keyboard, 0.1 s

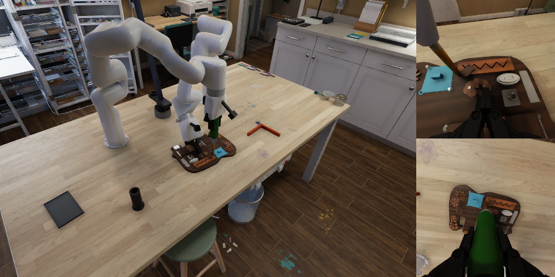R 43 614 863, 1 100 -1, -65 0 -76, 37. L -34 787 886, 37 64 -67, -87 0 -49, 0. Camera 826, 2 63 78, 100 -2 0

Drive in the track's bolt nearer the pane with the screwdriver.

R> x36
